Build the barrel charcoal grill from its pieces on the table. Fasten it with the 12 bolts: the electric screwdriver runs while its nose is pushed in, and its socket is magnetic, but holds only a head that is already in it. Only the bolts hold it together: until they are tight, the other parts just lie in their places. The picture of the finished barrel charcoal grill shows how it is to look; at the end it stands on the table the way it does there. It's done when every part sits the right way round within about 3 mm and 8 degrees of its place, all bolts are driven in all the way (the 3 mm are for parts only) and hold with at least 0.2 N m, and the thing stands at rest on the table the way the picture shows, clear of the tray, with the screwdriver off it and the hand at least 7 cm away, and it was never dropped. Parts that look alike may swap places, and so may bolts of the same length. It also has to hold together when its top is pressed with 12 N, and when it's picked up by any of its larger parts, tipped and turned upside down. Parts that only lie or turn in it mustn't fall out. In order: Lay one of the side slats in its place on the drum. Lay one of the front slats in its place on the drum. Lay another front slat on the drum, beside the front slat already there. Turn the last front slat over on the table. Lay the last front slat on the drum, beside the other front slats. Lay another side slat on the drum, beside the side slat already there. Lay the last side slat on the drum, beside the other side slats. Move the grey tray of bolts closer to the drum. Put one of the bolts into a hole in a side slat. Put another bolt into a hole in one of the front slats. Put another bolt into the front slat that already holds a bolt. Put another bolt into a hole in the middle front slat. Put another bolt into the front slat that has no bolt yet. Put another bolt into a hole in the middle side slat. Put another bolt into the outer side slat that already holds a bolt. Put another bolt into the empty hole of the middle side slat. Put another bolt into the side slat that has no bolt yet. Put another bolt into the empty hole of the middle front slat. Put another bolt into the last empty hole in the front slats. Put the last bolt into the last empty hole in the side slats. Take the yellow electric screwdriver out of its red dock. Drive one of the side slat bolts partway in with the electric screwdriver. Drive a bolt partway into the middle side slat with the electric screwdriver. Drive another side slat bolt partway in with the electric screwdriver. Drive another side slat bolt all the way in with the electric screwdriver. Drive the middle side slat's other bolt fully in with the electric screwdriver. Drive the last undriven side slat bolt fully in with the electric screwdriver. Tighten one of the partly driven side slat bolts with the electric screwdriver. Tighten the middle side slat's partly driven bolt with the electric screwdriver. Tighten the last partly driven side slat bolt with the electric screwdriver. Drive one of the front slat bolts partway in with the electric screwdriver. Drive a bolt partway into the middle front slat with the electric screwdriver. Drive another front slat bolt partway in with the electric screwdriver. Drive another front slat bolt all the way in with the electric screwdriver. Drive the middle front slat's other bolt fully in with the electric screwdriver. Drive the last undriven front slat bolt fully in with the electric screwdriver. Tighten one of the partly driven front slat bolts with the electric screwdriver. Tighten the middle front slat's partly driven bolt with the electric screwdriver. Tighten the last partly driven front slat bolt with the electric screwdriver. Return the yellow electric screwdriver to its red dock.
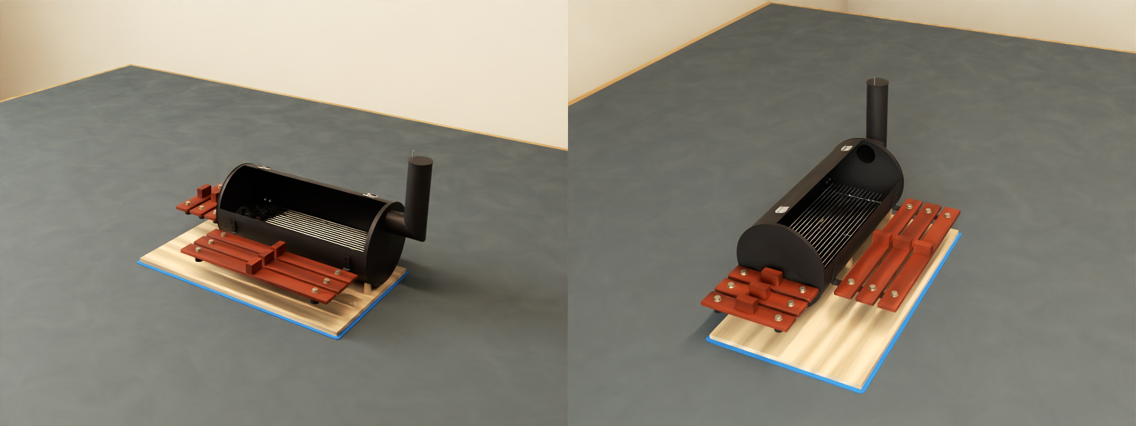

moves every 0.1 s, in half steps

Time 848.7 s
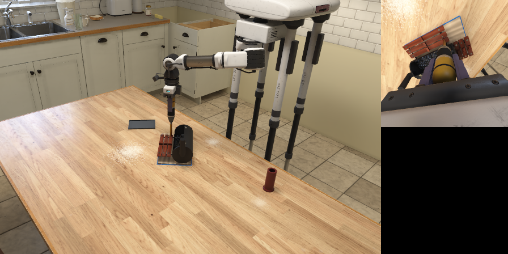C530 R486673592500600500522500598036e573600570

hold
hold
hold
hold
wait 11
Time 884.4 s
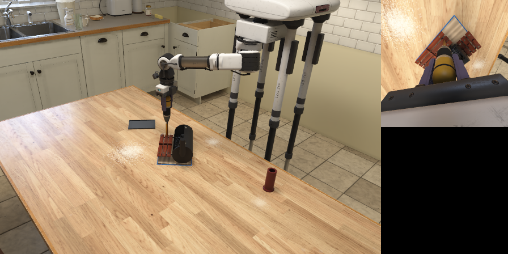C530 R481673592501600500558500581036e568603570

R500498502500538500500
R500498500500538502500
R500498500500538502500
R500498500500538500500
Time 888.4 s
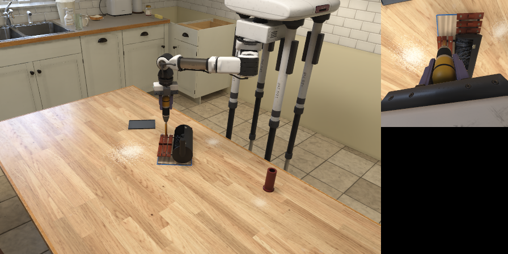C530 R480673592500600500598500519036e566608569

R499498496
hold
R503502495
R504502497
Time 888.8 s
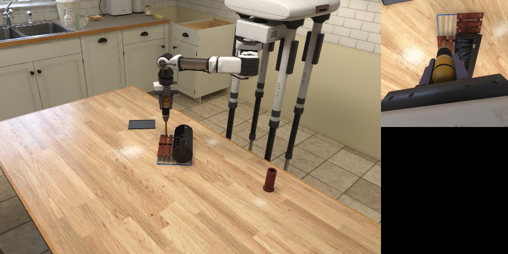C530 R480673592500600501598500519036e567608569

R504502499
R502502502
R502502502
R500502502
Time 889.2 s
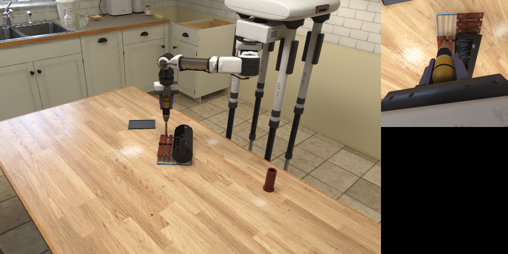C530 R480673592499600500598501519036e568608569

hold
R496498501
hold
hold
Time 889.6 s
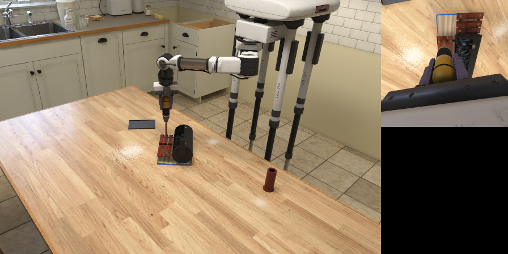C530 R480673592500600500598500519036e567608569

hold
hold
hold
hold
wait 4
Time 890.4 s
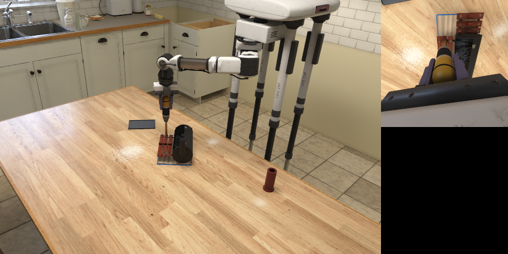C530 R480673592500600500598500519036e567608569

R502498500
R504498499
R506496497
hold
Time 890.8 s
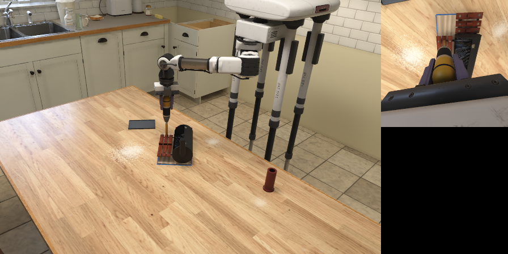C530 R481673592500600500598500519036e568608569

R500498498
hold
R502500498
R504498499
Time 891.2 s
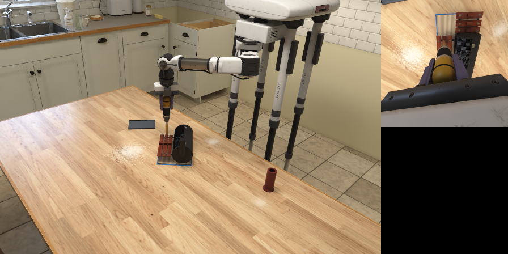C530 R481673591500600500598500519036e568608569

R504498501
hold
R500498502
R498500502
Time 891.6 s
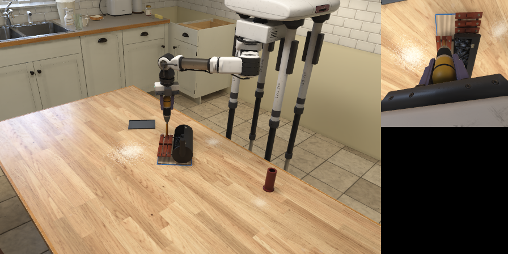C530 R481673592500600500598500519036e568608569

R496500503
hold
R496498501
R498500498
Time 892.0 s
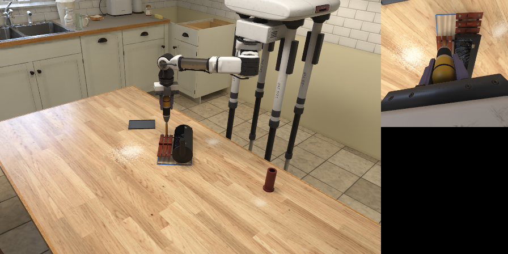C530 R480673592500600500598500519036e567608569

R499500496
R502498498
R504498497
R504498499
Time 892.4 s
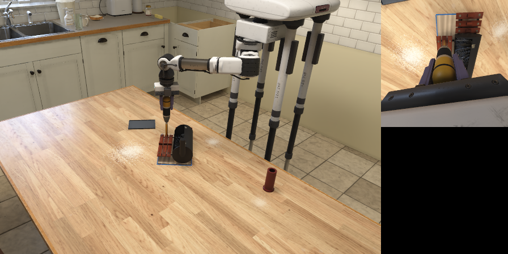C530 R481673592500600500598500519036e568608569

hold
R502498502
R500498502
hold
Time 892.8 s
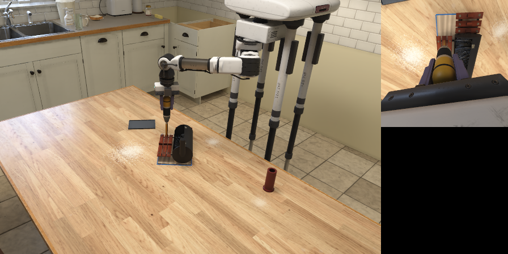C530 R481673592500600500598500519036e568608569

R498498502
hold
R500498500
hold
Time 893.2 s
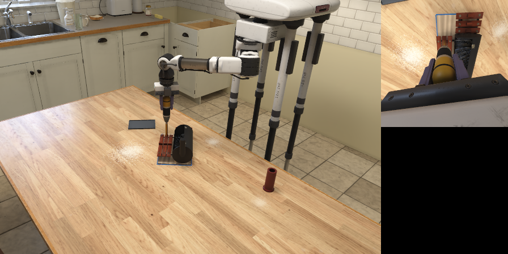C530 R480673592500600500598500519036e568608569

hold
hold
hold
hold
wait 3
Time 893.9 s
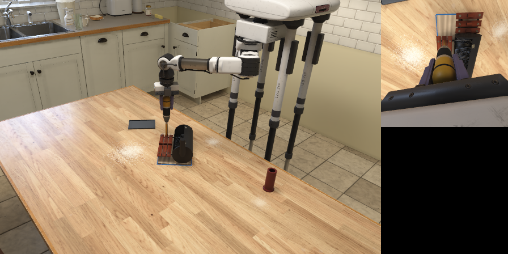C530 R481673592500600500598500519036e568608569

hold
R500500500
hold
R500502500
R500504500
R500506500
R500508500
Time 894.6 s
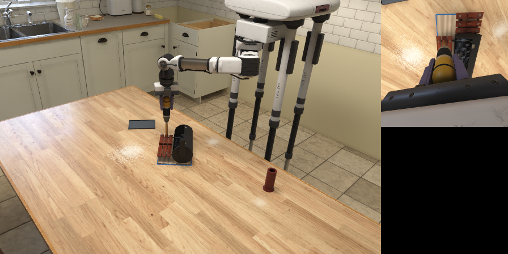C530 R480674592500600500598500519036e567608569

R500508500
hold
R500506498
hold
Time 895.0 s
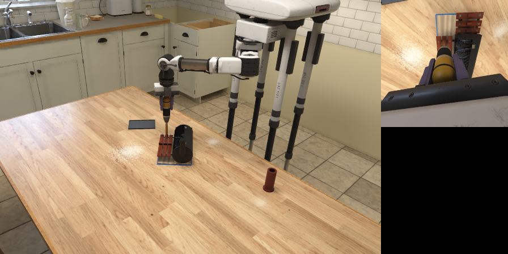C530 R480674592500600500598500519036e567608569

R502506498
R504506499
R504506501
R502506502
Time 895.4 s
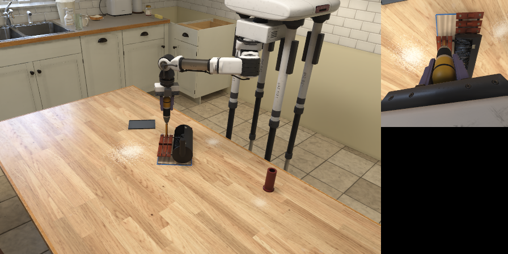C530 R481674592499600500598501519036e568608569

R500506502
hold
R498506502
R498506500
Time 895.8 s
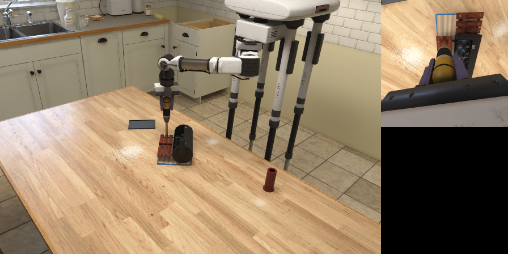C530 R481674592500600499598501519036e567608569

hold
hold
R502504500
hold
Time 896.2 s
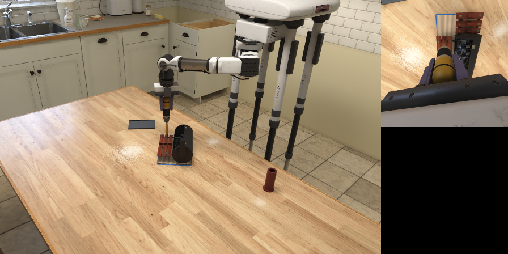C530 R480674592500600500598500519036e567608569

hold
hold
hold
hold
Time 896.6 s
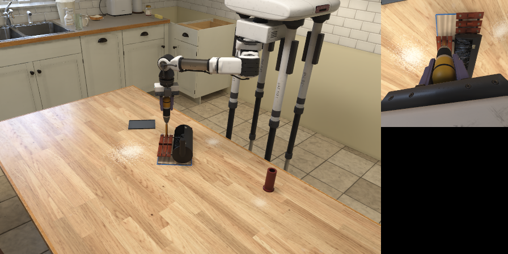C530 R481674592500600500598500519036e567608569

hold
hold
hold
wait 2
R500500500
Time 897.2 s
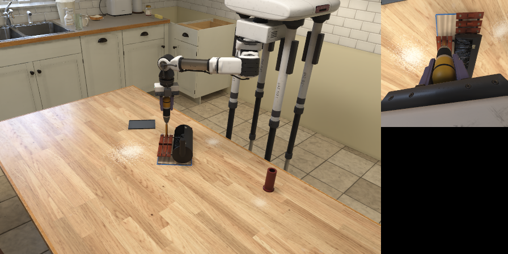C530 R481674592500600500598500519036e567608569

R500498500
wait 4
R500500500
hold
hold
hold
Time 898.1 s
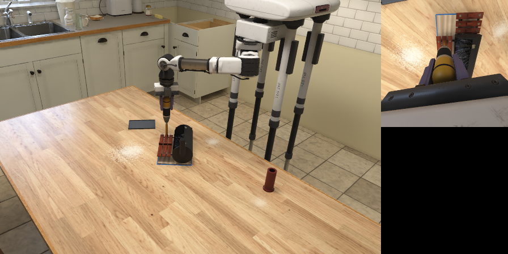C530 R480674592500600500598500519036e567608569

hold
hold
hold
hold
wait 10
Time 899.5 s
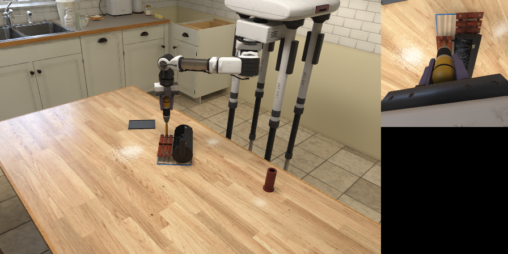C530 R480674592500600500598500519036e567608569

hold
hold
hold
hold
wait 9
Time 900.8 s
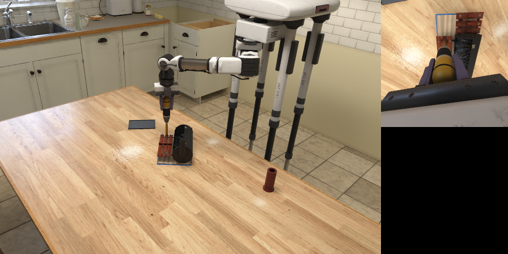C530 R480674592500600500598500519036e567608569

hold
hold
hold
hold
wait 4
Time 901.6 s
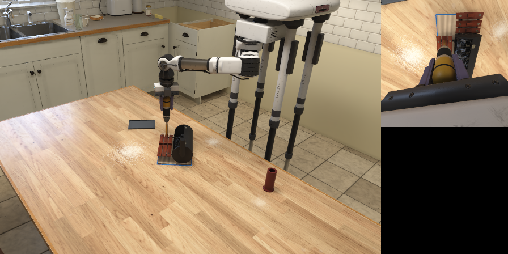C530 R480674592500600500598500519036e567608569

hold
hold
hold
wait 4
R500494500
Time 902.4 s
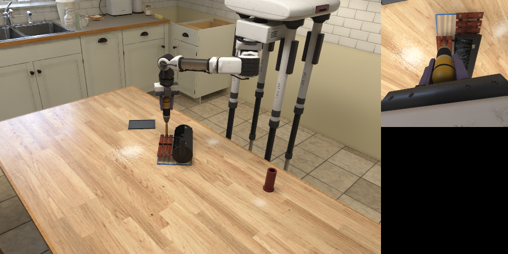C530 R480674592500600500598500519036e567608569

R500488500
R500482500
R500482500
R490486497
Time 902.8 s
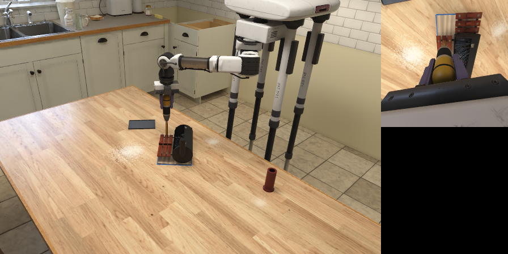C530 R481671592500600500598500519036e568607569

R477484491
R473492492
R479504491
R487508494
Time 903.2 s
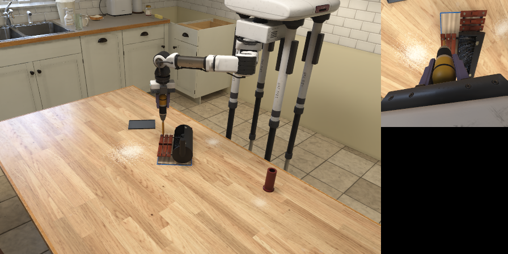C530 R476671590500600500598500519036e563607570

hold
hold
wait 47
R501498504
R499500506
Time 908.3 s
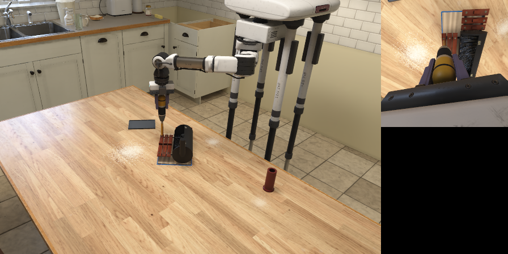C530 R475671590500600500598500519036e563607570

R497502508
R497502510
R499502508
R499502504
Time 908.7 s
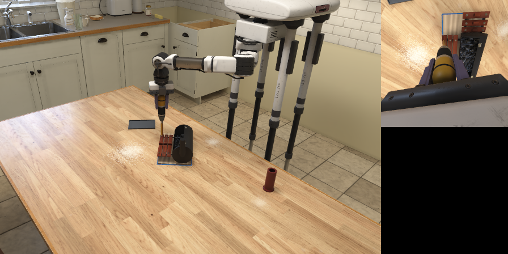C530 R475672592500600500598500519036e562608570

R500502502
R500502500
hold
R498500498
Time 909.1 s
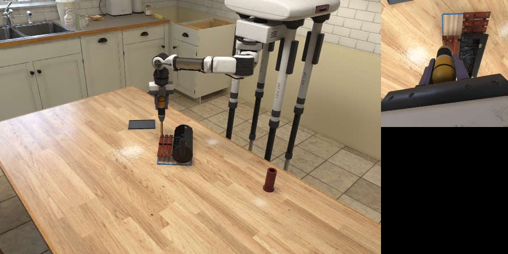C530 R474673592500600500598500519036e562608570

R500500498
R502498500
hold
R502498502
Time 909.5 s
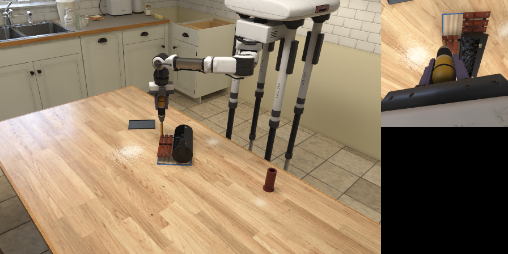C530 R475673592500600500598500519036e562608570

R503498504
R501498504
R498498502
R496498501
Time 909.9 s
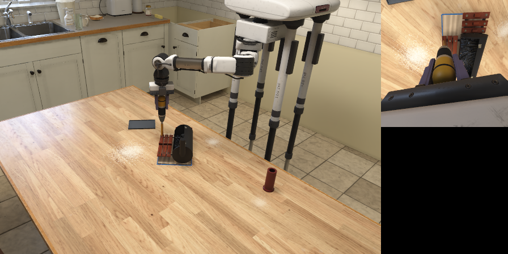C530 R475673592500600500598500519036e562608570

R498498498502488502500
R500498498502472502500
R502498498500464500500
R500498500498462500500
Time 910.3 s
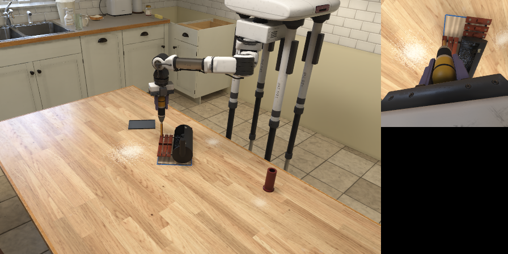C530 R474673592500600500594500535036e562608570

R500498502500462500500
R502498502500462500500
R502498500500462500500
R500498500500460500500
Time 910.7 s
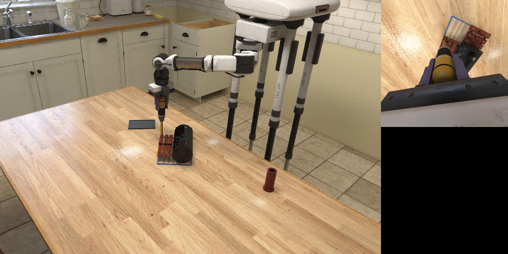C530 R475673592500600500580500560036e562606570

R500498500500460500500
R500498500500462500500
R500498500500462500500
R500498500500462500500
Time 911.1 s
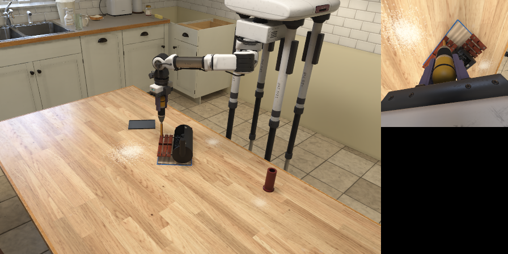C530 R475673592500600500559500581036e562604571

R500498500500462500500
R500498500500462500500
R500498502500462500500
R500498502500462500500
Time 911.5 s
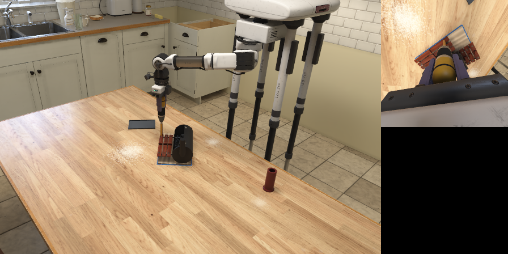C530 R475673592500600500537500593036e562603571

R502500500500472500500
R502502500
hold
R502502500
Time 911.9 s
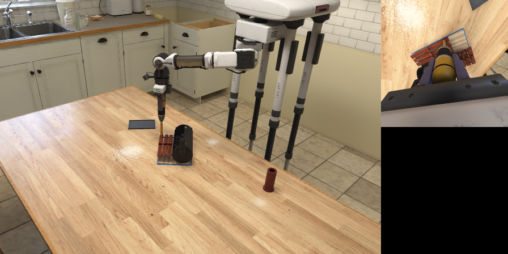C530 R475673592499600500522500598036e562602571

R502502500
R502502500500500498500
R502504500
hold
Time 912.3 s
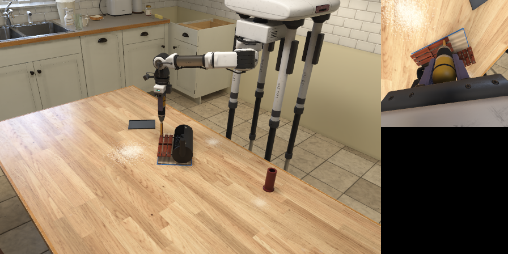C530 R475673592499600500522500598036e562602571

R502504500
hold
hold
hold
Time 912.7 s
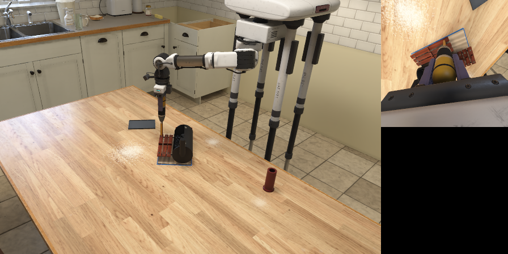C530 R475673592499600500522500598036e563602571

hold
hold
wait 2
R500502498
R497500496
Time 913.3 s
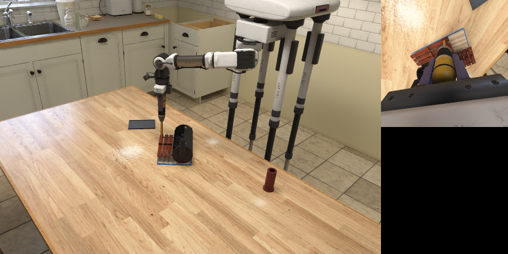C530 R475673592499600500522500598036e563602571

hold
R502500498
R504500499
R504502501
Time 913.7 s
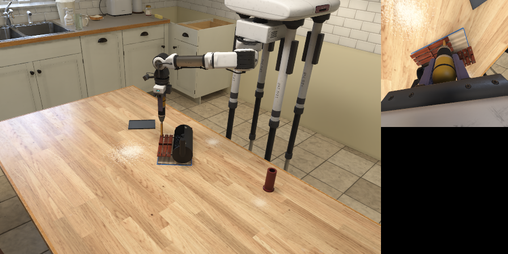C530 R475673592500600501522499598036e562602571

R501498504
R499496504
R496496503
R496498501
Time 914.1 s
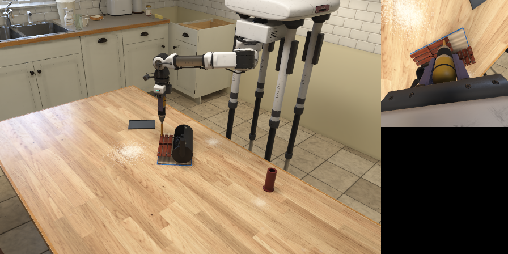C530 R475673592500600500522500598036e562602571

R498498498500512500500
R502498498500528500500
R502498498500536500500
R502498500500538500500
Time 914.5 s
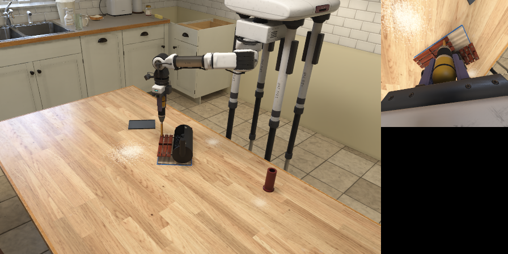C530 R475673592500600500538500593036e562603571

R500498500500538500500
R500498500500538500500
R500498500500538500500
R500498500500540500500
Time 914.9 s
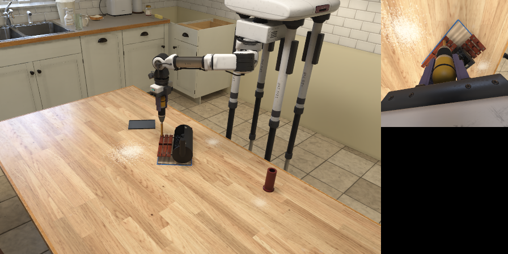C530 R475673592500600500560500580036e562604571

R500498500500540500500
R500498500500538500500
R500498500500538500500
R500498500500538500500
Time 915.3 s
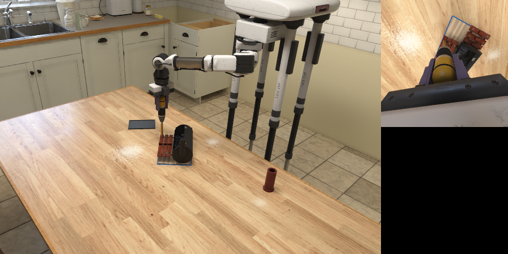C530 R475673592500600500580500560036e562606570

R500498500500538500500
R500498500502538500500
R500498500502538500500
R500498500500538500500
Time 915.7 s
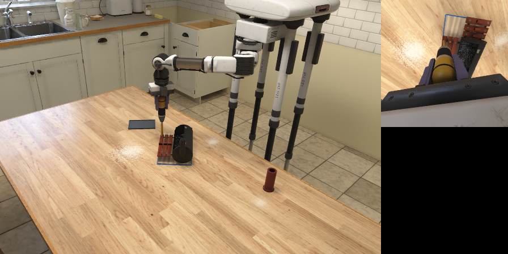C530 R475673592500600500595500531036e562608570

R500498500500528500500
R500496500
hold
R502496502
